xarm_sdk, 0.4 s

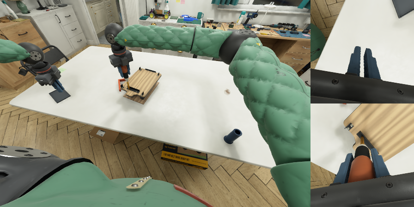R 644 335 210, 3 -1 -100, 77 -63 3, 34. L 473 673 161, 0 1 -100, 94 33 0, 9. Camera 136 27 604, 63 15 -76, 24 -97 0
right.set_servo_cartesian([643.7, 335.1, 210.1, 178.4, -0.5, 50.8])
right.set_gripper_position(264)
left.set_servo_cartesian([473.5, 672.8, 161.1, 179.8, -0.3, 109.4])
left.set_gripper_position(67)

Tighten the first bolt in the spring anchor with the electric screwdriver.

right.set_servo_cartesian([643.2, 334.2, 212.6, 178.9, -1.2, 48.0])
right.set_gripper_position(0)
left.set_servo_cartesian([472.8, 672.6, 162.0, 179.8, -0.3, 109.4])
left.set_gripper_position(72)
